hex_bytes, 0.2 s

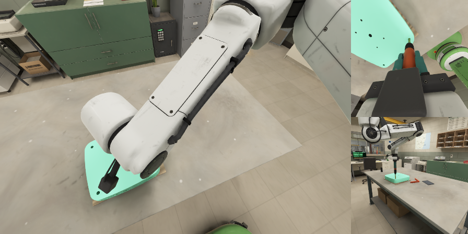R -97 390 105, 1 100 0, 99 -1 -17, 30. Base. Head -20 56. Camera 1369, 0 83 56, 100 0 0

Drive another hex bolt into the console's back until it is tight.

80C810800800800800FC8800800800800800
